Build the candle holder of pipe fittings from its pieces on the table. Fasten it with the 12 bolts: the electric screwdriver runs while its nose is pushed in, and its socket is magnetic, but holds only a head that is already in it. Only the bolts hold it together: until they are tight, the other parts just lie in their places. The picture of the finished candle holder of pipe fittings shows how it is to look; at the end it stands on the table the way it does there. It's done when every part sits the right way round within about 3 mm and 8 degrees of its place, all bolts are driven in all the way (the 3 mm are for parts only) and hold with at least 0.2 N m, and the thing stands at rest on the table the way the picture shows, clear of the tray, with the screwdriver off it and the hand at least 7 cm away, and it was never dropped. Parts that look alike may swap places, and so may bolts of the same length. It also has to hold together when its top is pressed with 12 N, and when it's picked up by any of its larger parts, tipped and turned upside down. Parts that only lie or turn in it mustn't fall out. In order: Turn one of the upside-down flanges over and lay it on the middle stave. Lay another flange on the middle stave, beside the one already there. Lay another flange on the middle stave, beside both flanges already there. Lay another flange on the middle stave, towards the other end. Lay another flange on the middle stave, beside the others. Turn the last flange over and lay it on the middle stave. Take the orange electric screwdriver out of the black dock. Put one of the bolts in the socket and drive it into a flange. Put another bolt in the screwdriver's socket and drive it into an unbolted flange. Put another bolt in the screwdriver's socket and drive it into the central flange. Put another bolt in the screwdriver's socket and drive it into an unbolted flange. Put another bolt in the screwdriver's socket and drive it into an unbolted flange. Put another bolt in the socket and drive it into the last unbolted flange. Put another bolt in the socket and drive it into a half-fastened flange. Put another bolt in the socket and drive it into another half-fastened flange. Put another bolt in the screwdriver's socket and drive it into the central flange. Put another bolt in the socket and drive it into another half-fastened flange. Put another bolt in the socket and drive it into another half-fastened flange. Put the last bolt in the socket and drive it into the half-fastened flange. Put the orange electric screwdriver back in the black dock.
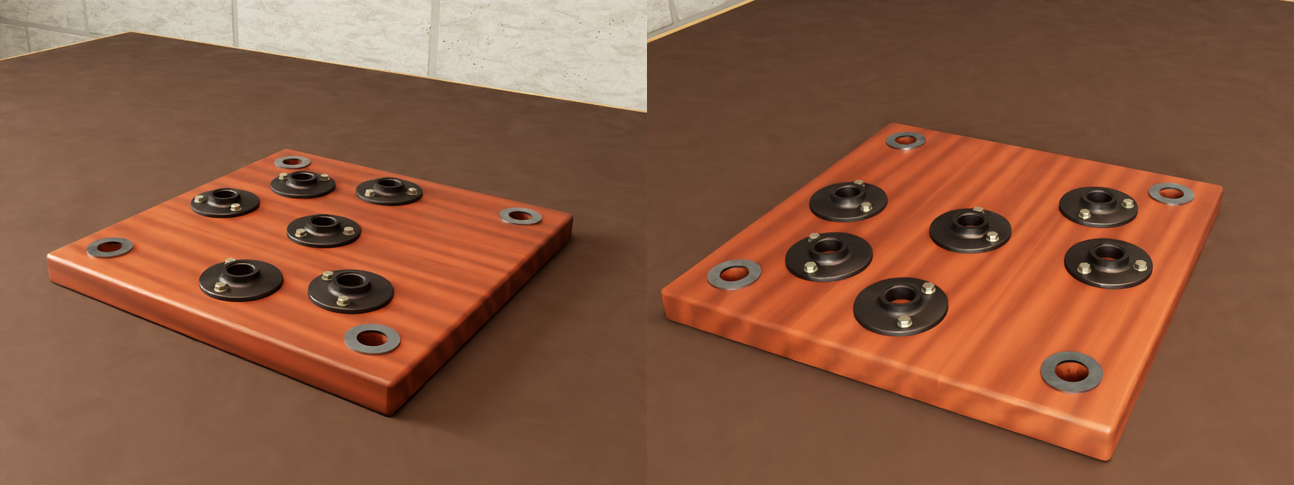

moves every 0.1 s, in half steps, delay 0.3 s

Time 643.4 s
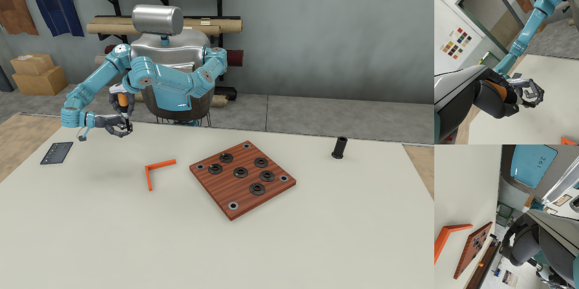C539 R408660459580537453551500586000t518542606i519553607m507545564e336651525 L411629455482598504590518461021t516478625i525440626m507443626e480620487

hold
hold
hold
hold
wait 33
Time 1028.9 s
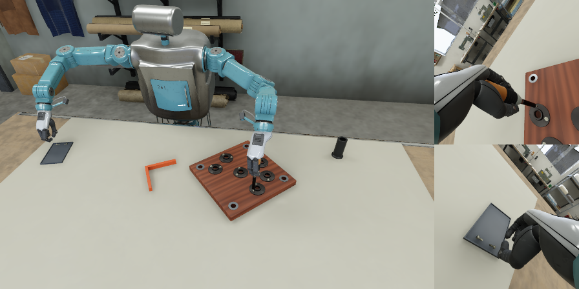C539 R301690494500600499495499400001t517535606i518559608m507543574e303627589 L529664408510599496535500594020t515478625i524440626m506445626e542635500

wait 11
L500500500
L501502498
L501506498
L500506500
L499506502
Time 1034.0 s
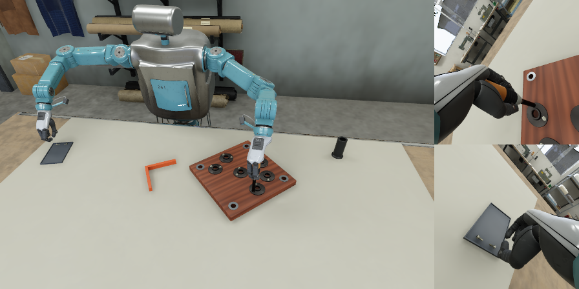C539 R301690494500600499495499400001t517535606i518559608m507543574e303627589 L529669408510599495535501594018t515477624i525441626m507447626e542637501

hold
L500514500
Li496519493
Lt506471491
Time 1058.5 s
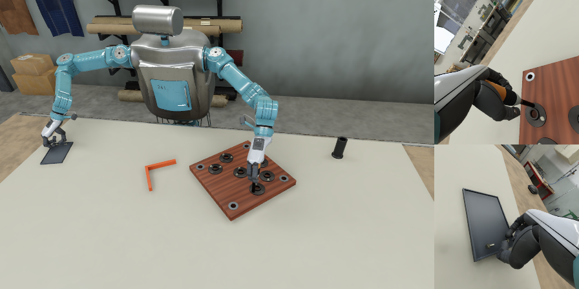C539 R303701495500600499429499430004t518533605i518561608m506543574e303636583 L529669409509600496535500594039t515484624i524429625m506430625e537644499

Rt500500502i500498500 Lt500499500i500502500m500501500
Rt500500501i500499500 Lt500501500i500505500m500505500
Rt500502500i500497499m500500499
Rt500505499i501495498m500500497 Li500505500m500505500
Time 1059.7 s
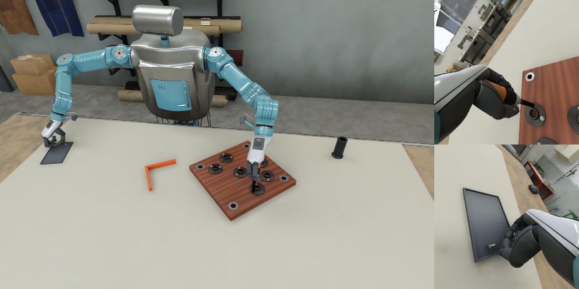C539 R303702495500600499429499430000t518539604i519554606m507543569e303636583 L529669409508600497535500594025t515479624i524438626m506441625e537644499

Rt500503499i500496499m500500497
Rt499499501i499500501 Lt501492499i499506499m500503499
Rt499498501i499501501m500501501 Lt501489498i499507498m500505498
R500504500m500500505 Lt501490498
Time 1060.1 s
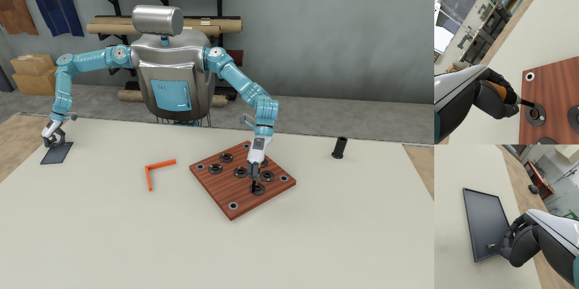C539 R303701495500600499429499430000t518540605i520554606m507543565e303636583 L529668409508600497535500594024t515478624i524438626m506441625e537644499

R499508502m500500506 Lt501489498i499509498m500506498
Rt500501500i500499500m500500506
R501508504500500500500t500502499i500498499m500500502
Rm500501499
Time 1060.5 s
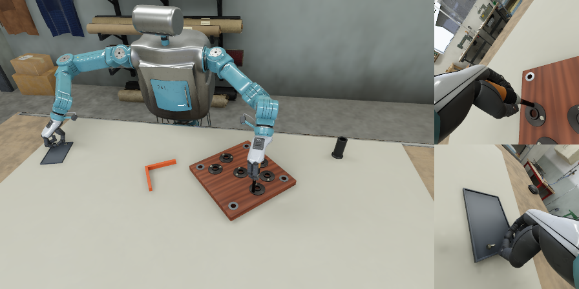C539 R303701495500600499429499430000t518539605i519554607m507543567e303636583 L529668409508600497535500594022t515477624i524439626m506442625e537644499

R499508502t500502500
Rm500500498 Lt501488498
Ri500497499m500500497
Rt500503499
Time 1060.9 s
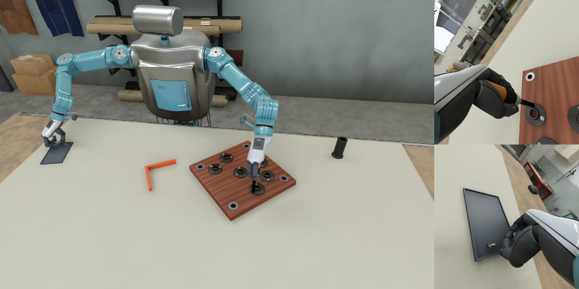C539 R303701495500600499429499430000t518540605i519554606m507544569e303636583 L529668409508600497535500594021t515477624i525439626m507443625e537644499

Ri501496499m500500497
Rt500504499m500500497
hold
Rm500501498
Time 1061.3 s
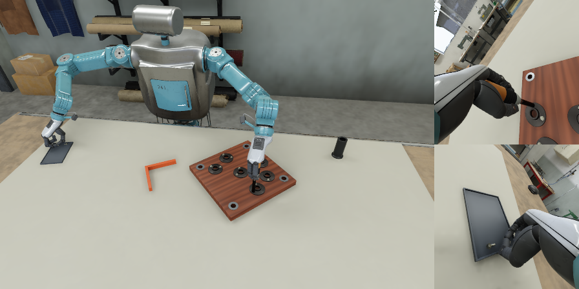C539 R303701495500600499429499430000t518540605i519554607m507544566e303636583 L529668409508600497535500594021t515477624i525439626m507443625e537644499

hold
R499506502t500503499
R499502502i500497499
R500494500t500502499
R500484500i500498499
R500476500
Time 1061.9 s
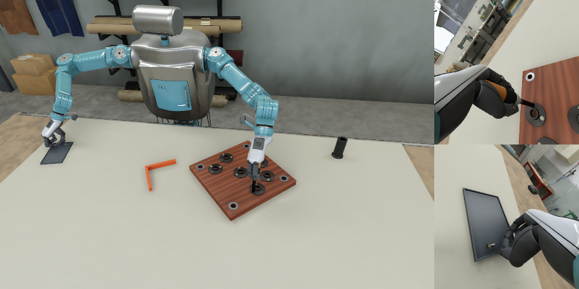C539 R303701495500600499429499430000t518540605i520554607m507545563e303636583 L529668409508600497535500594021t515477624i525439626m507443625e537644499

R500476500i501497499
R500484500m500500501
hold
Rt500503499i500497498
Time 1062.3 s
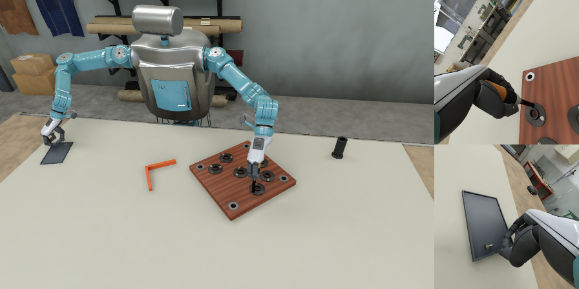C539 R303698495500600499429499430000t518540605i519554607m507545563e303635584 L529668409508600497535500594021t515477624i525439626m507443625e537644499

hold
hold
Lt502488497
hold
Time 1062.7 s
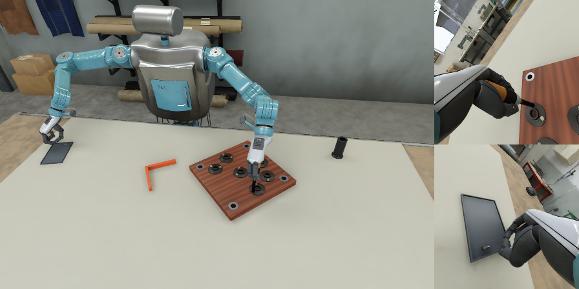C539 R303696495500600499429499430000t518540606i520553608m507545564e303634584 L529668409508600497535500594021t515477624i525439626m507443625e537644499

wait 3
Lt502488498
hold
Lm499504498
hold
R501500498
R501496498500498500500 Li498508497
R505490497501494503500
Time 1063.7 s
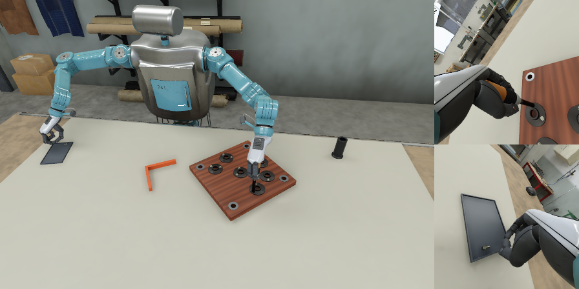C539 R303696495500600499429499430000t518540606i519554608m507545564e303634584 L529668409508600497535500594021t515477624i525439626m506443625e537644499

R514478496503484505500 L500500500
R525468493506472508500 L500496500
R535456488507458513500 L498490499
R547454485507448517500 L498478499
R553456483507444519500 L498464499
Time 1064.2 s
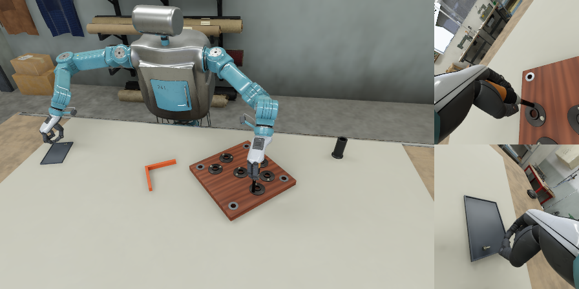C539 R304694495498600500433499426000t518540606i519554608m507545564e303634584 L529668409508600497535500594021t515477624i524439626m506443625e537644499

R558464482507442519500 L495454503m500504499
R565474480504440520500 L489452503
R571480480502440521500 L476452509499502502500
R571482480500440521500 L456458520499506502500
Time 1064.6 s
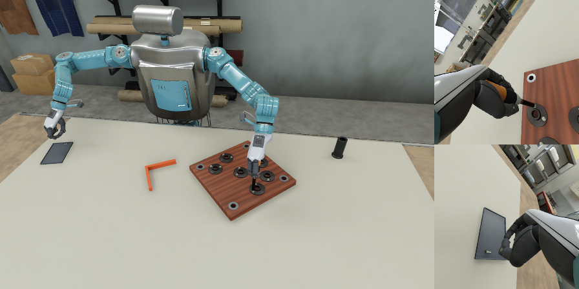C539 R313685492485599502464497407000t518540606i519554608m507545564e303633583 L529665409508600497535500594021t515477624i524439626m506443625e537642498

R571486482498440520500 L437462527501508503500
R572486483494440519500 L418468533501510504500
R572486483491440516500 L409468537501510504500
R570486484489440515500 L405470537503510505500
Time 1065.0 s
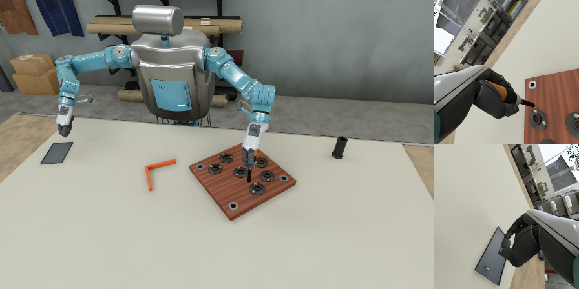C539 R327680487470595494508497400000t518540606i519554608m507545564e303636578 L523655411508600497537500593021t515477624i524439626m506443626e536639497

R567486485485440514500 L403470537503510505500
R566486483483440514500 L403468537503512505500
R564486482481440513500e502500486 L404468539503512505500
R567488481481440513500 L404470539503510505500t501488497
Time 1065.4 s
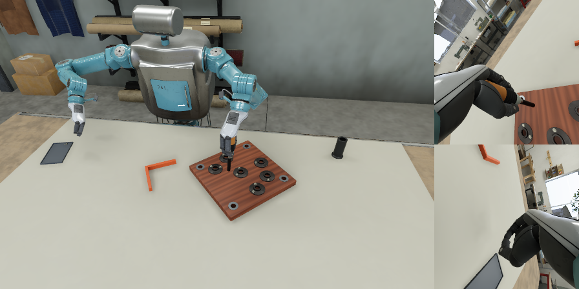C539 R342676483464590474551495414000t518540606i519554608m507545564e304639574 L505648419505600497543501590021t515477624i524439626m506443626e534641496

R565488480481440513500 L402472539503510505500
R565488480482440511500 L402470539503512505500e462488482
R563486480482440511500 L404470539501512504500
R565486480481440509500 L405470537501510504500t500488498
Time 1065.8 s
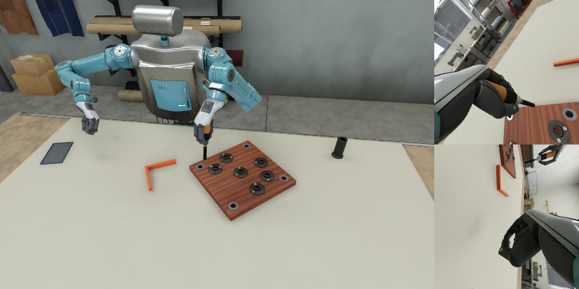C539 R356673478472581448584493446000t518540606i519554608m507545564e305640570 L484642428501600498550501586021t515477624i524439626m506443625e527641492

R563488480480440504500 L403472537503510505500
R561488479480440498500 L404470539503512505500
R559488479478440495500 L406470540503512505500e454470488
R560486477479440493500 L406470538503510505500
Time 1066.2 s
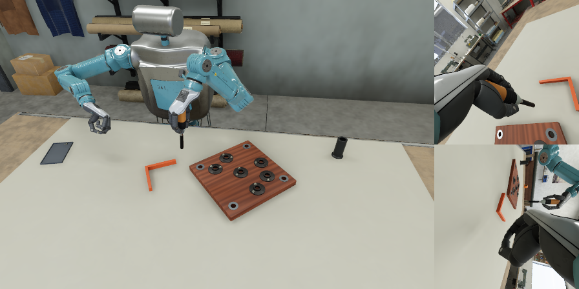C539 R371670472494571430599497487000t518540606i519554608m507545564e307643563 L463636436498600499557502582021t515477624i524439626m506444625e517638488

R562486477479438493500 L407468536503510505500
R562486477478438491500 L405470535503512505500
R562486475478440489500 L409474537503510505500e447468496
R562484475480442490500 L416480535501510504500e463462499
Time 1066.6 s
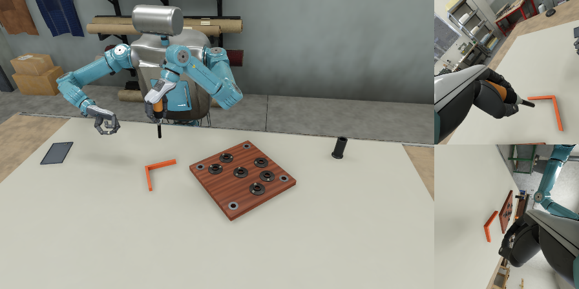C539 R385666467528559424595496532000t518540606i519554608m507545564e313649552 L442630445495600501563503577021t515477624i524439626m506443626e506633485

R556484476484448491500 L430490529501508504500e477466499
R546486481488458490500 L452508521e492480500
R534490485492470491500 L471522512501502503500e506492500
R519494491495482496500 L485526508
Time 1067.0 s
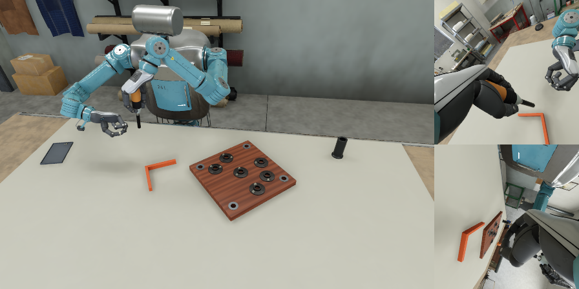C539 R400663462563545437571498570000t518540606i519554608m507545564e326655536 L423625453492600503569503572021t515477624i524439626m506443626e494626485

R508498496498492499500 L492524504e511508499
L496518501t502488498
R501500498 L498508499
hold
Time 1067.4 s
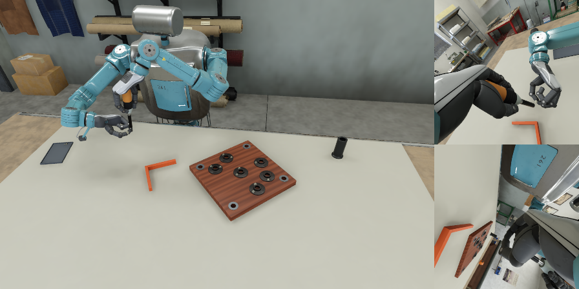C539 R408660459580537452552500586000t518540606i519554608m507545564e337654525 L415628457491600504571504570021t514477624i524439626m506443626e494624485

R500500500
hold
hold
hold
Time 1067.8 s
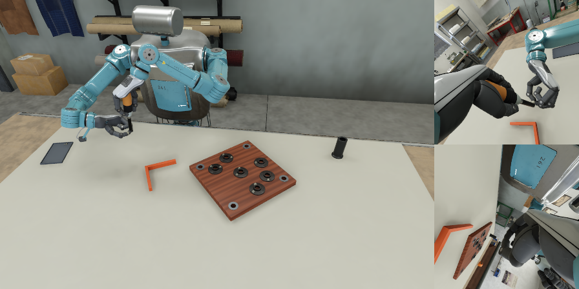C539 R408660459580537453551500586000t518540606i519554608m507545564e338654524 L414631457491599504571504570021t515477625i524439626m506443626e495625484

hold
Lt501488497
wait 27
Li499507498
hold
hold
hold
hold
hold
hold
hold
hold
hold
hold
hold
hold
hold
hold
hold
Rt500502499 Li498508498
hold
hold
hold
hold
hold
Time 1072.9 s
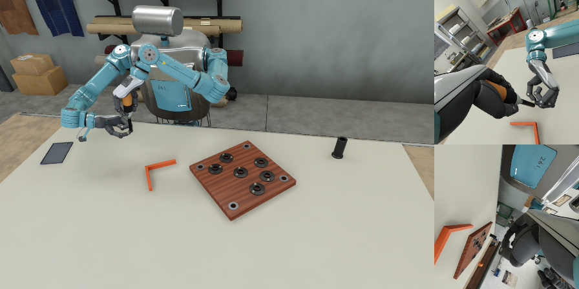C539 R408660459580537453551500586000t518540606i519554608m507545564e338654524 L414631457491599504571504570021t515477624i525439626m506443626e495625484

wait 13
L500498500498506499500
L498498499496512499500
L497498497496524499500
L493498496494536498500
L491500495492544498500
L491500495492546500500
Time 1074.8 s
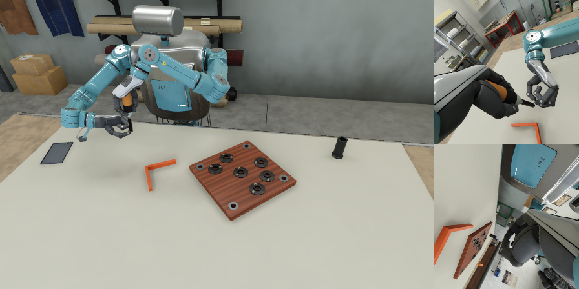C539 R408660459580537453551500586000t518540606i519554608m507545564e338654524 L414631456492600503575504566021t515477624i524439626m506444626e495625484

L495498496494536500500
L496498499494524498500
L498498499496514499500
hold
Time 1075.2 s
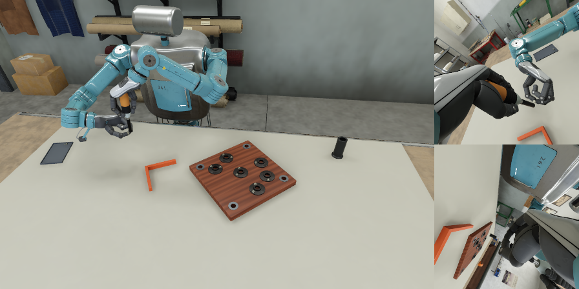C539 R408660459580537453551500586000t518540606i519554608m507545564e338654524 L413631455493600500592507539021t515477624i524439626m506444625e493626484

hold
hold
hold
hold
Ri501496497
